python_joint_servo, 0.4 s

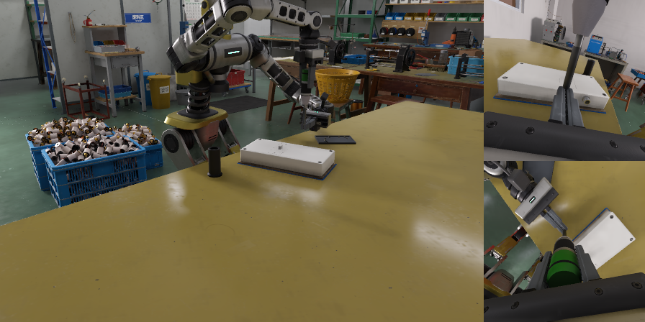R joints 126 10 -113 88 -53 78 7, 420 1 252, 0 0 -100, 87 -50 0, 36. L joints 31 37 -51 91 -46 50 -90, 420 9 94, 0 -100 -7, -100 0 0, 1. Torso joints 350. Base. Camera 976 -1280 490, -51 78 -36, 84 54 0
right.servo_j([2.194, 0.172, -1.977, 1.542, -0.932, 1.358, 0.119])
right.gripper.move(0.036)
left.servo_j([0.546, 0.641, -0.886, 1.594, -0.807, 0.881, -1.578])
left.gripper.move(0.001)
torso.move(0.350)
base.move(0.000, 0.000, 0.000)

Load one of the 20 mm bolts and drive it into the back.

right.servo_j([2.197, 0.172, -1.977, 1.544, -0.934, 1.356, 0.122])
right.gripper.move(0.027)
left.gripper.move(0.018)
